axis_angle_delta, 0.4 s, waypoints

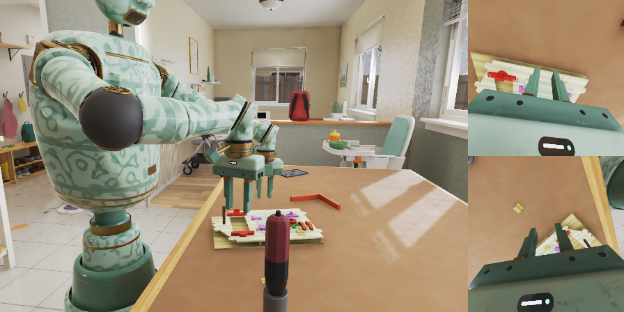R 444 -191 153, 0 0 -100, -94 35 0, 36. L 489 132 72, 0 0 -100, 97 25 0, 24. Base. Camera 535 -861 410, -15 97 -20, 99 15 0

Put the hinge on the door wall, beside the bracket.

right position: 0.0 -0.1 0.0; rotation: 0.99 0.13 0.07 0.1
left position: 0.0 -0.1 0.0; rotation: 0.77 0.60 0.21 0.1
base: -0.1 5.1 0.0
